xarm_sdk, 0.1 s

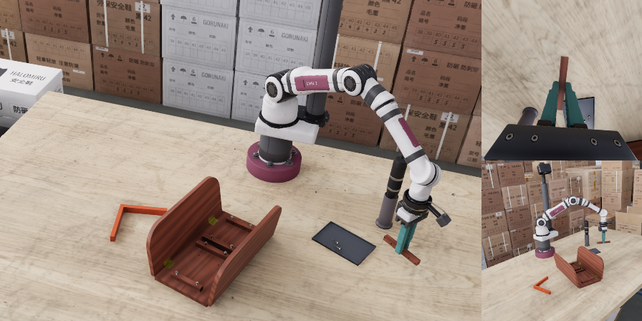R 307 406 57, 0 -1 -100, 79 -62 1, 12. Camera 1606 227 1195, -79 -16 -59, -25 97 7
arm.set_servo_cartesian([307.1, 405.8, 57.2, 179.4, 0.4, 51.8])
arm.set_gripper_position(131)

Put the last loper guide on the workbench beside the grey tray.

arm.set_servo_cartesian([307.1, 419.0, 26.2, 179.8, -0.3, 51.8])
arm.set_gripper_position(1)
